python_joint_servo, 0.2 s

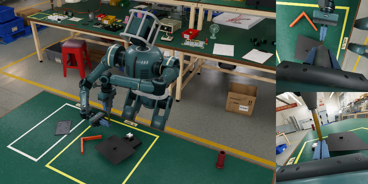R joints 30 37 -53 89 -37 46 -100, 450 -24 97, 10 100 -1, 100 -10 0, 2. L joints 98 11 -86 85 -82 96 -25, 452 -15 238, -1 -1 -100, -99 17 0, 37. Torso joints 351. Base. Camera 1550 816 1202, -74 -42 -53, -49 87 -1
right.servo_j([0.532, 0.653, -0.926, 1.545, -0.638, 0.807, -1.749])
right.gripper.move(0.002)
left.servo_j([1.715, 0.193, -1.503, 1.484, -1.433, 1.669, -0.440])
left.gripper.move(0.037)
torso.move(0.351)
base.move(0.000, 0.000, 0.000)

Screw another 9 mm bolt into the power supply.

right.servo_j([0.531, 0.651, -0.921, 1.545, -0.631, 0.814, -1.753])
right.gripper.move(0.000)
left.servo_j([1.717, 0.190, -1.503, 1.482, -1.432, 1.674, -0.442])
left.gripper.move(0.000)
